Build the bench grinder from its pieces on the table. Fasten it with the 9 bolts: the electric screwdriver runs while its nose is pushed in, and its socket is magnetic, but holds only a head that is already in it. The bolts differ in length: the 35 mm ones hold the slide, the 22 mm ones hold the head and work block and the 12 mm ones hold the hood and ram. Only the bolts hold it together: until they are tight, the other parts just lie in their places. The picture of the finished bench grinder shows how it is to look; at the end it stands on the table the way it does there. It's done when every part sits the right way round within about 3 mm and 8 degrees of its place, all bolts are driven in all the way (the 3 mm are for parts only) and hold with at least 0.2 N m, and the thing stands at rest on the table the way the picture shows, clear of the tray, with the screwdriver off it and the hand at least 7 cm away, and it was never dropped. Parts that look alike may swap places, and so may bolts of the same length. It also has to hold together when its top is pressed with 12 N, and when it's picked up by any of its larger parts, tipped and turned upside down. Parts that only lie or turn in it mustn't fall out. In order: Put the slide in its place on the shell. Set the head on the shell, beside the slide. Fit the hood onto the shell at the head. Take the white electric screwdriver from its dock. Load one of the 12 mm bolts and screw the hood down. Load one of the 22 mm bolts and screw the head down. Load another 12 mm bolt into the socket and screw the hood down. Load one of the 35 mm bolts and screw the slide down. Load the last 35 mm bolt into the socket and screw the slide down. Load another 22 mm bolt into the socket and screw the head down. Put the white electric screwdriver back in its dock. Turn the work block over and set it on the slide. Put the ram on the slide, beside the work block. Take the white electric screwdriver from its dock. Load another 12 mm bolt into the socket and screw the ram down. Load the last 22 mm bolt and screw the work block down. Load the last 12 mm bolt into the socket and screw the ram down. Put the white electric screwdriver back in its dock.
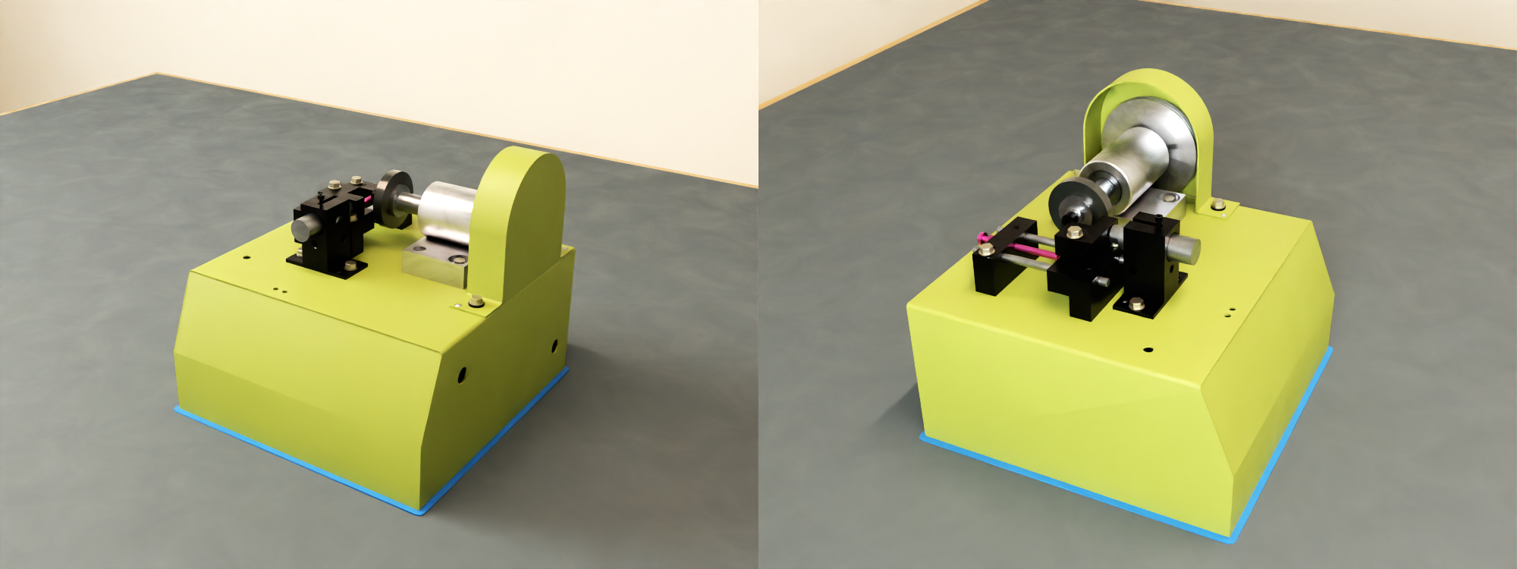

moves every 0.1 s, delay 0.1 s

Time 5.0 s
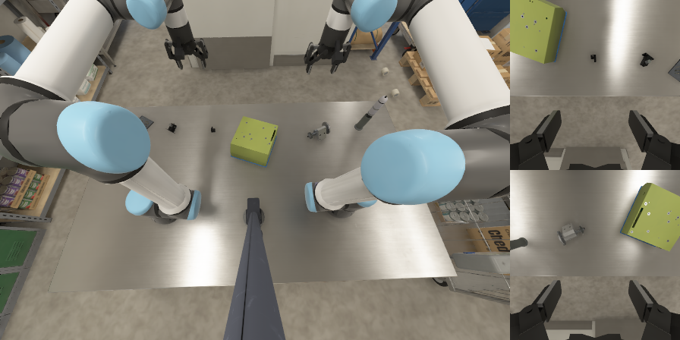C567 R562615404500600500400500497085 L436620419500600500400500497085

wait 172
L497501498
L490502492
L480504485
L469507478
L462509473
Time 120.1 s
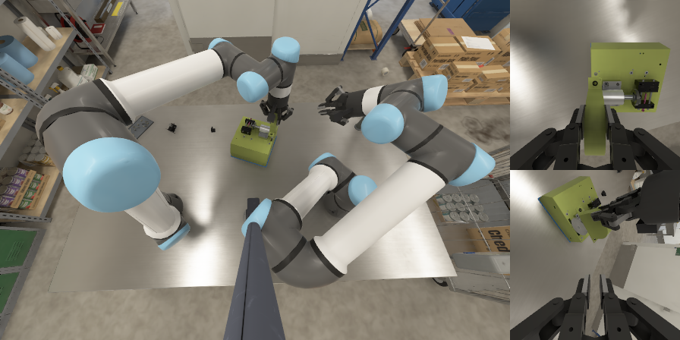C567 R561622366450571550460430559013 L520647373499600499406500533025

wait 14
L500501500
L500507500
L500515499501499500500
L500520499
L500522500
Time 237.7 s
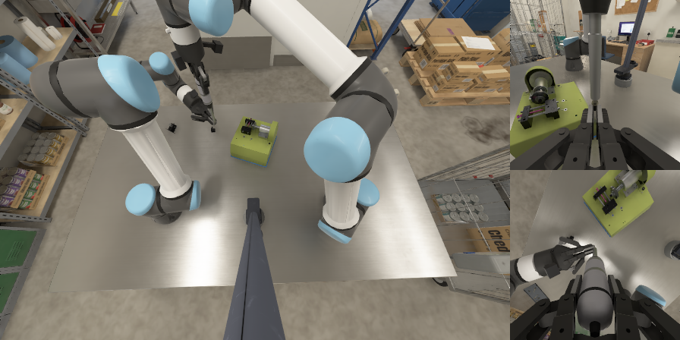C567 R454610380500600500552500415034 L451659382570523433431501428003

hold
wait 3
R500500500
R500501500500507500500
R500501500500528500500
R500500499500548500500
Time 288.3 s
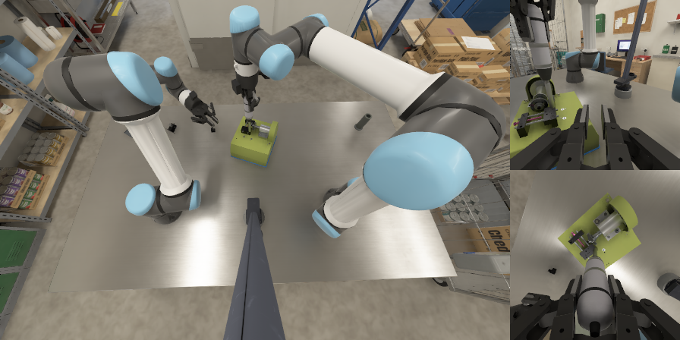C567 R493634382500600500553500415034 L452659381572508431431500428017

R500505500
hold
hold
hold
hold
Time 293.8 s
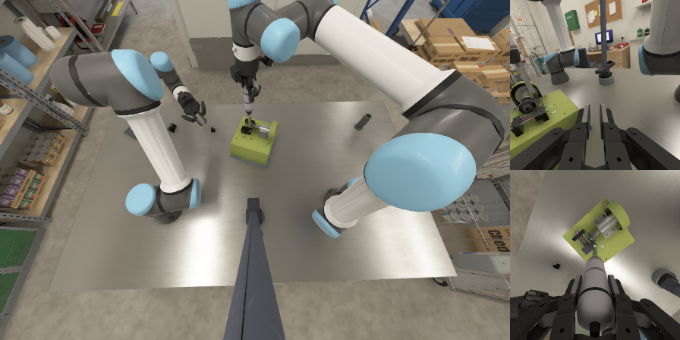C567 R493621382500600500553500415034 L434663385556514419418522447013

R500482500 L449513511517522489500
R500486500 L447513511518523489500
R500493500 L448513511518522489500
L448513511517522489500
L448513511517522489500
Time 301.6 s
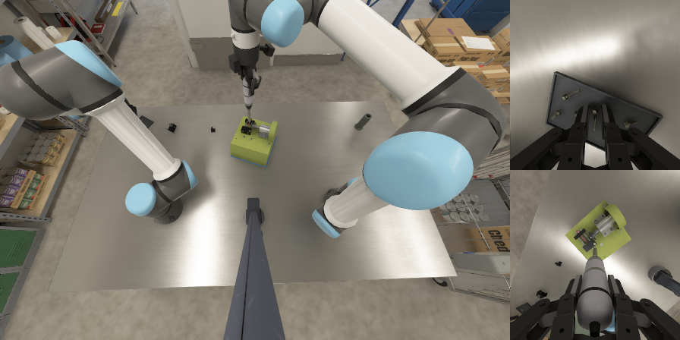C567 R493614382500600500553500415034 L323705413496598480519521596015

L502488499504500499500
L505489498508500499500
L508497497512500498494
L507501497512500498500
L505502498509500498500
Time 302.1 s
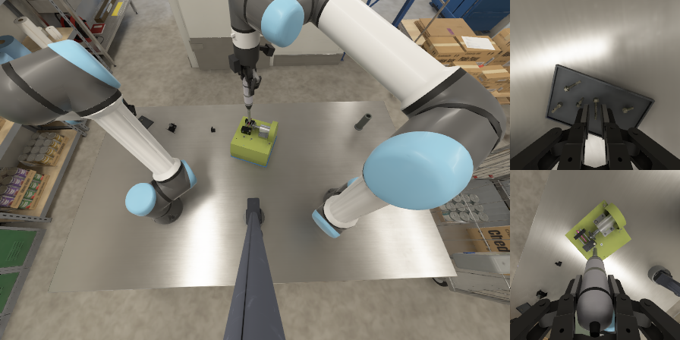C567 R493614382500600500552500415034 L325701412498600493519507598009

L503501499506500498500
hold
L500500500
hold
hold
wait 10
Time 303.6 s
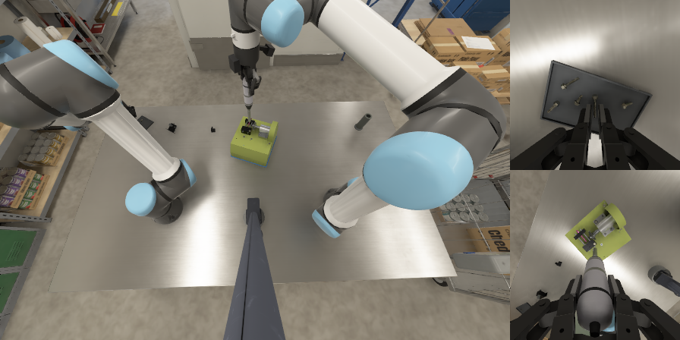C567 R493614382500600500553500415034 L326701412500600500519500598009

hold
L500501500498500501500
L501504500496501501500
L501505500496501500500
L500504500
L500503500
L500504499
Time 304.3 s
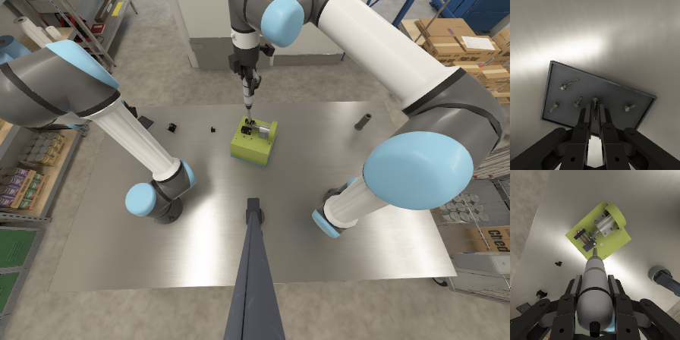C567 R493614382500600500553500415034 L326703412499600496520504598009

L500504500
L500504500
L500504500
L500504500
L500500500
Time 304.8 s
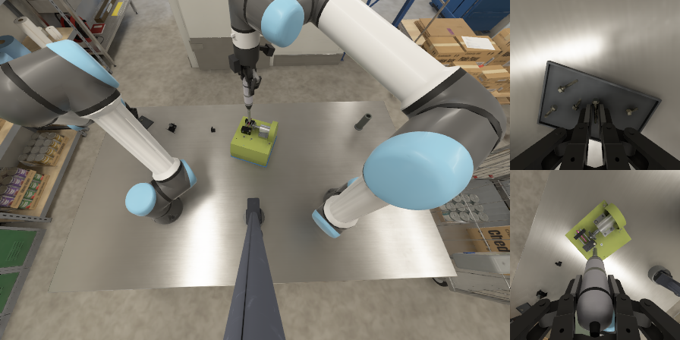C567 R493614382500600500553500415034 L326705412499600496520504598008

hold
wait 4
L500500500500500500491
hold
hold
hold
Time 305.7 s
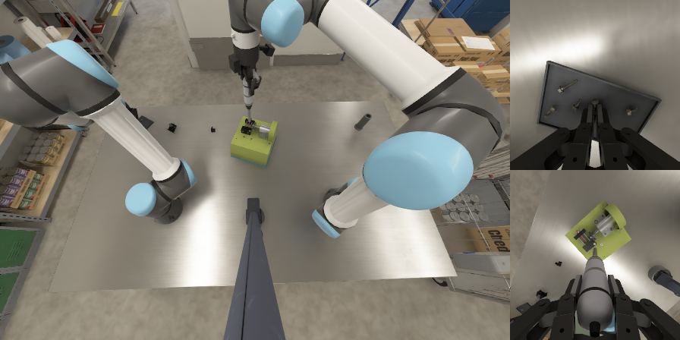C567 R493614382500600500553500415034 L326705412499600496520504598003

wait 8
R494497499 L500494500
R485495498 L501484500
R474492498 L509475498496496502500
R464488498 L521470494491490504500
R457486497 L532472491487485507500
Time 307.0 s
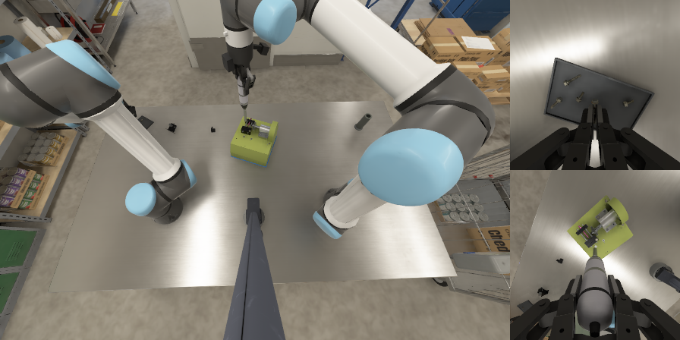C567 R487612381500600500552500415034 L328699411498600494518506598003

R453487497 L540479489484482509500
R453488497 L544484488481480509500
R457489497 L545487488481479509500
R463492497 L546487488481479509500
R471499499 L546487488481479509500
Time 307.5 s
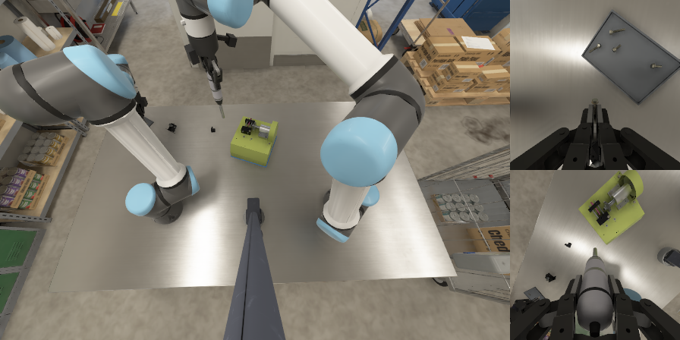C567 R462605380501600500553500415034 L349688406490593465481533592003

R482505500 L546487488481479509500
R493510500 L546488488481479508500
R498509500 L547488488481478508500
R500504500 L547488488481478509500
L546488488481478509500
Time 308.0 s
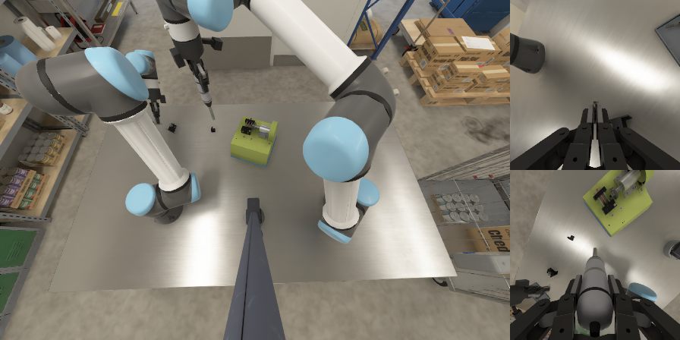C567 R454608379500600500553500415034 L377680398496572431439553559003

L546488488481478509500
L546488489481479508500
L547487490481479508500
L548486490481478509500
L547486490482478509500
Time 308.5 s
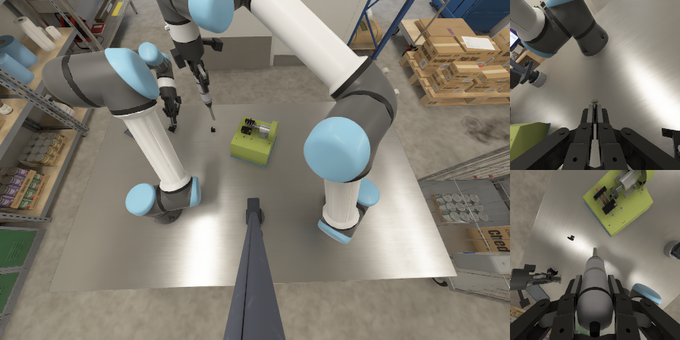C567 R454608379500600500552500415034 L400674392513549414417553517003

L547487490482477509500
L547487489481477509500
L546488490482478508500
L547488491482478509500
L546487491482479509500
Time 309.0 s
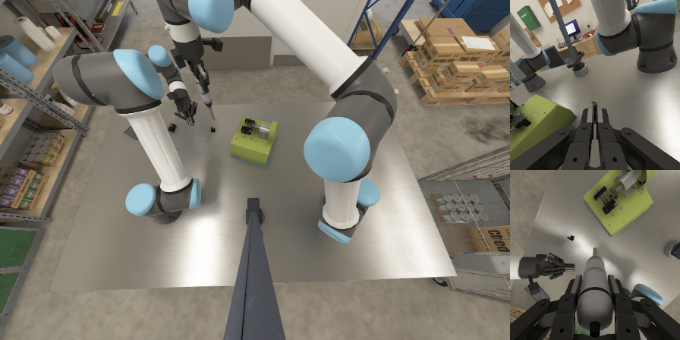C567 R454608379500600500553500415034 L425667386541525413412535468003

L542488492484480508500
L537490493486482507500
L531492494488484506500
L524494495491488505500
L518496496493491504500
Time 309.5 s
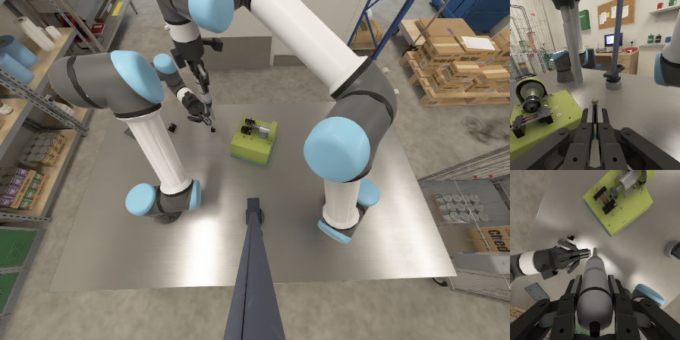C567 R454608379500600500553500415034 L446661382566510426425508434003

L512497498495494502500
L505499500498497501500
hold
hold
hold
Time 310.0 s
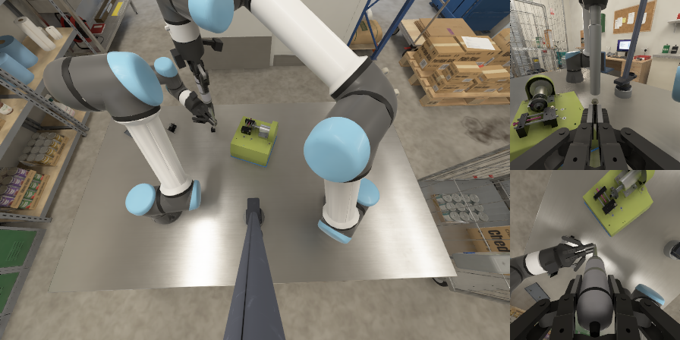C567 R454608379500600500553500415034 L452659381572508431431500427003

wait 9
R500500500
R500502500
R500503499
R500503499
R500502500
hold
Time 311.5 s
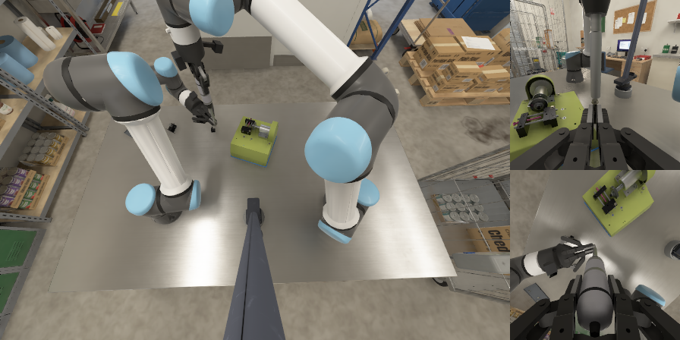C567 R454610379500600500553500415034 L452659381572508431431500427003

hold
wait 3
R500500499
R500501500500501500500
R500501500500517500500
R501500500500540500500
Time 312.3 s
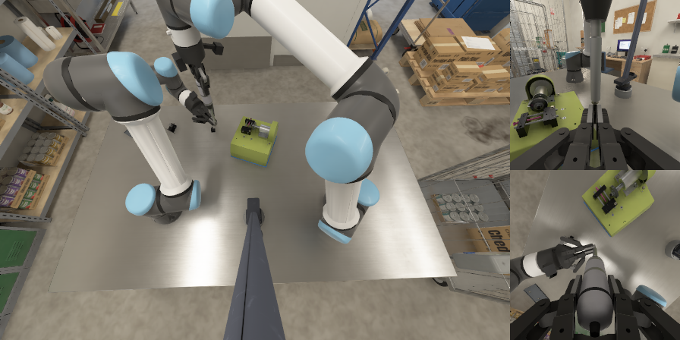C567 R454611379500600500549500413034 L452659381572508431431500427003

R501499499500553500500
R500499499500556500500 L500499500
R500499499500556500500
R500500500499555500500
R499500500499521500500
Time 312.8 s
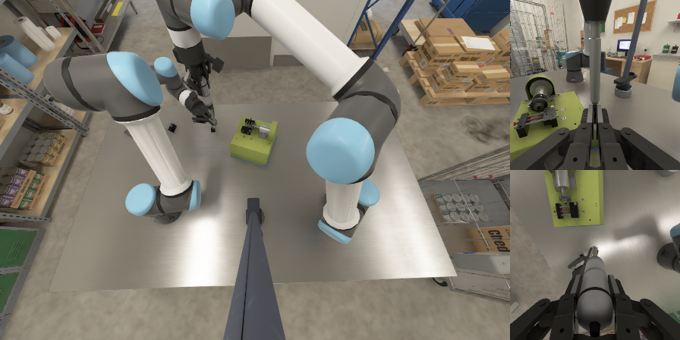C567 R454611379500600500453500411034 L452659381572508431431500428003

R499500500500477500500
R499499500500451500500 L500500500
R500498501499445500500
R500498501499444500500
R500499500500444501500
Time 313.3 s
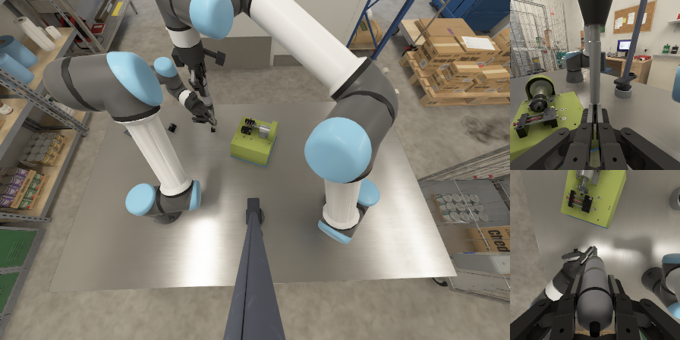C567 R454611379501600499520499402034 L452659381572508431431500427002

R500499500500478500500
R501498500500524500500
R501498499500549500500
R501499499500557500500
R500499499500556500500
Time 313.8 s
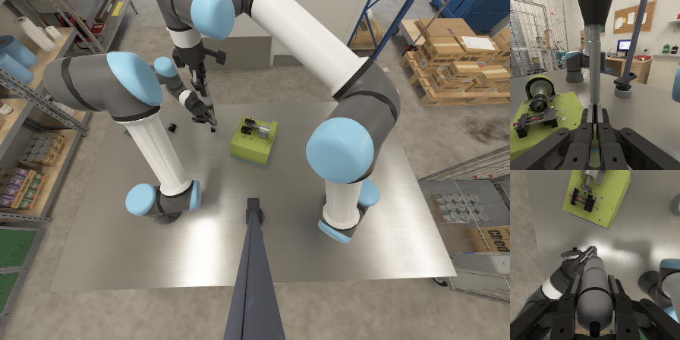C567 R454611379500600500494500400034 L452659381572508431431500428003

R500499499500555500500
R500499499500523500500
R500499500499476500500
R500499501499450500500
R499499501499445500500
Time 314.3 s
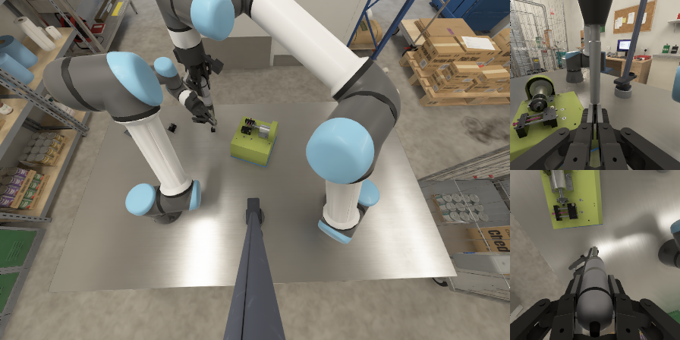C567 R454611379500600500467500406034 L452659381572508431431500427003

R499499501500444500500
R499500500500445500500
R500500500500464501500
R501500500500491501500
R501499500500503500500
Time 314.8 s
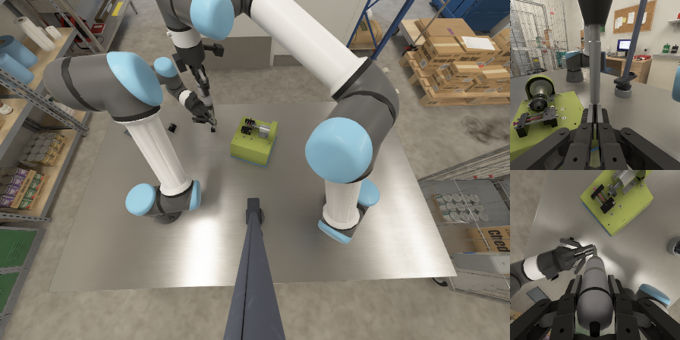C567 R454612379500600500549500413034 L452659381572508431431500427002

hold
R500499499500501500500
hold
hold
hold
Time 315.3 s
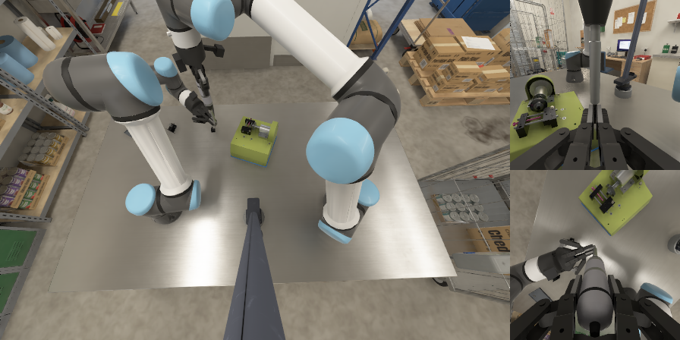C567 R454612379500600500546500411034 L452659381572508431431500428002

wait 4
L500500500500500500514
L500500500500500500511
hold
hold
hold
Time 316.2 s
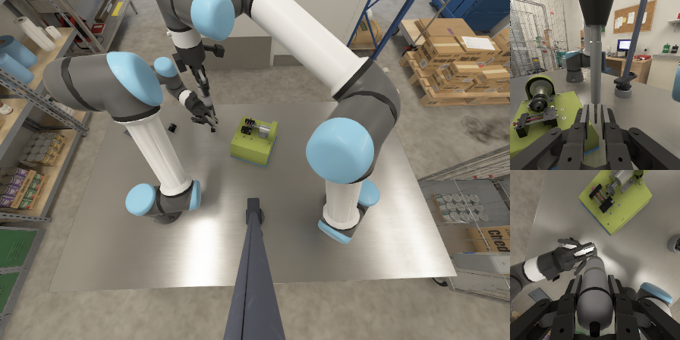C567 R454612379500600500546500411034 L452659381572508431431500427017

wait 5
R501499500
R503498498
R507495496
R514492496500499500500
R521489500
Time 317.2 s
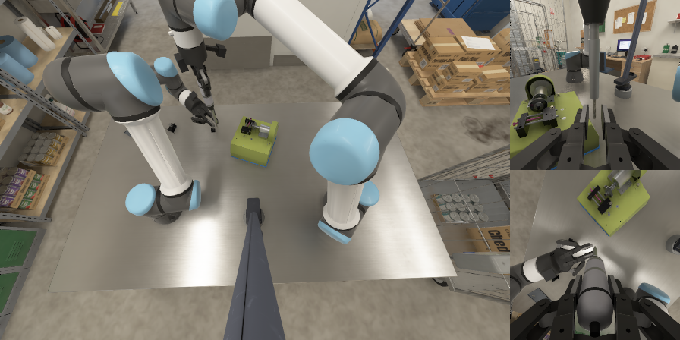C567 R456611378500600500546500411034 L452659381572508431431500427017

R528489512500498500500
R533490524500497500500
R536494529
R537497530500498499500
R536501530500497499500
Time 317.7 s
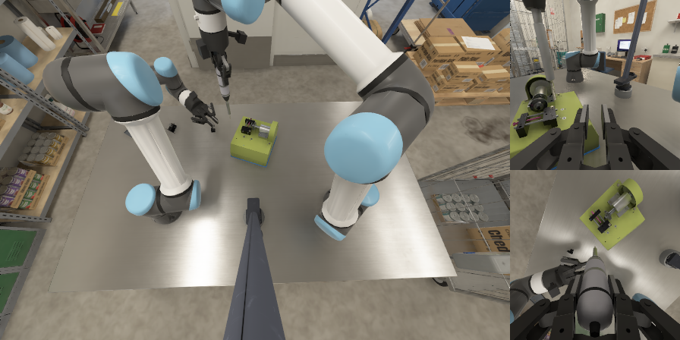C567 R473606388500600499549500413034 L452659381572508431431500427017

R534506528
R527515523501499500500
R519524516501499500500
R510527508500499499500
R503524503
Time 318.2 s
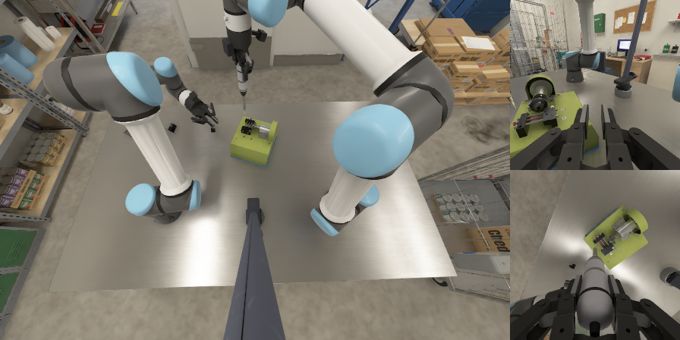C567 R488615400500600499552500414034 L452659381572508431431500427017

R500520500
R500514499
R499506499
hold
R500499500
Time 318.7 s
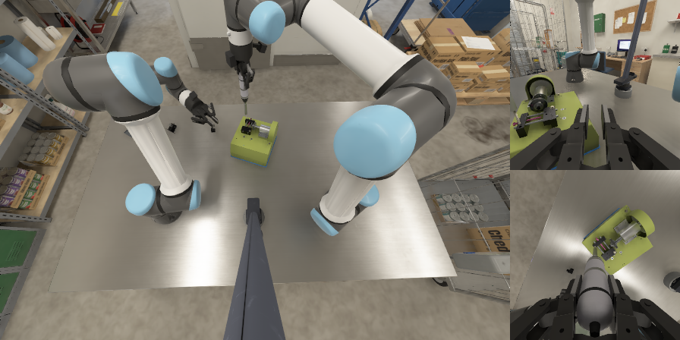C567 R488623400500600499552499415034 L452659381572508431431500427017

hold
hold
hold
hold
hold
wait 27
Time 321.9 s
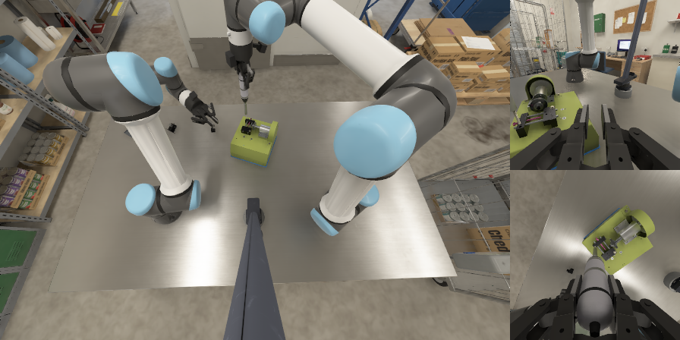C567 R488623400500600499552499415034 L452659381572508431431500427017

hold
R500500500
R500501500
R500501501
R500501501
R500501500
R500501500
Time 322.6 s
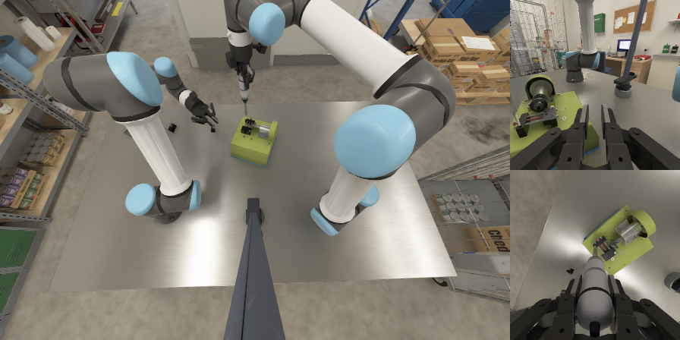C567 R488624401500600499552499415034 L452659381572508431431500427017

R500502500
R500504500
R500505500
R500504500
R500504500
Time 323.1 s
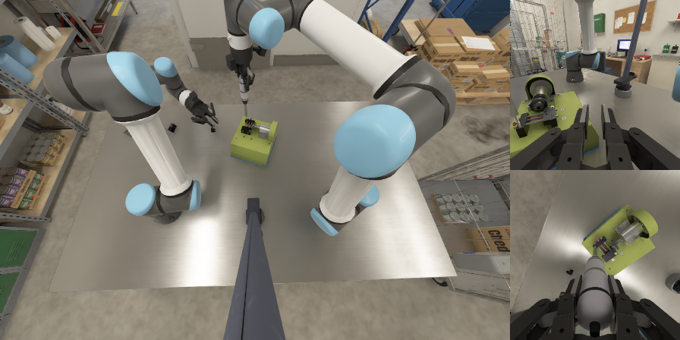C567 R488627401501600499552499415034 L452659381572508431431500427017

R500504500
R500504500
R500504500
R500505500
R500504500
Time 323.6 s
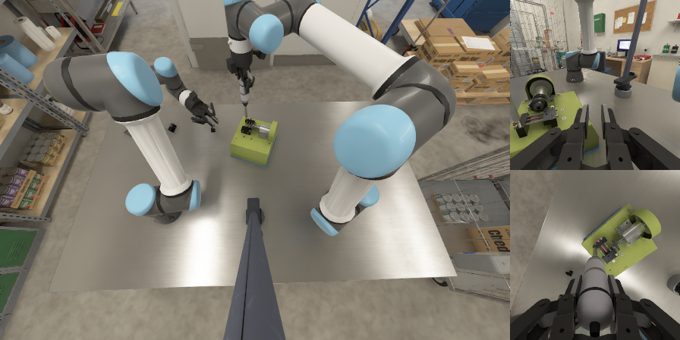C567 R488629401500600499552499415034 L452659381572508431431500427017

R500504500
R500504500
R500505500
R500504500
R500499500
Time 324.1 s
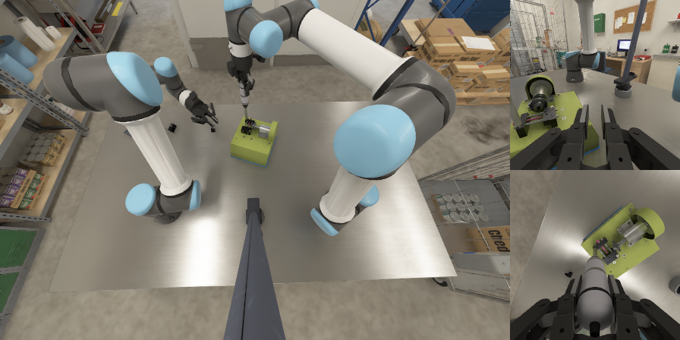C567 R488632401500600499552499415034 L452659381572508431431500427017

hold
hold
hold
hold
hold
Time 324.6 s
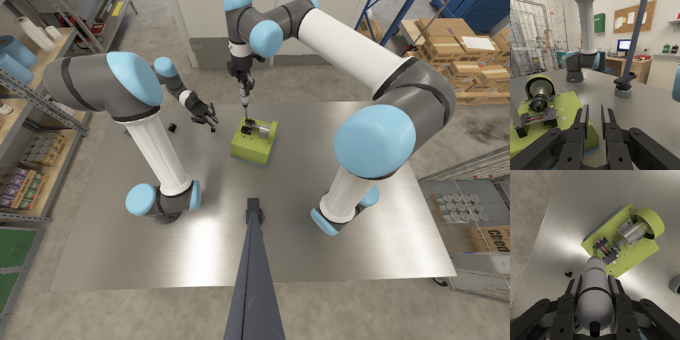C567 R488632401500600499552499415034 L452659381572508431431500427017

R500500500
R500502500
R500503500
R500504500
hold
R500504500
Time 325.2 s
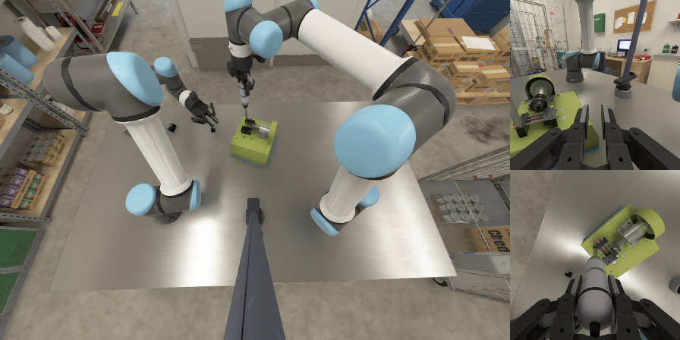C567 R488632401500600499552499415034 L452659381572508431431500427017

hold
R500504500
hold
R500504500
R500504500
